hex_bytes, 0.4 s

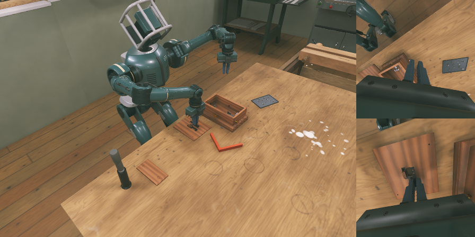R 60 862 982, 0 100 0, 71 0 70, 7. L 263 703 1268, 0 100 -1, 100 0 2, 9. Base. Camera 905, -3 65 76, 100 5 0

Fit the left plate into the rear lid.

8037FE83F800800800FF2800800800800800800E95800800800
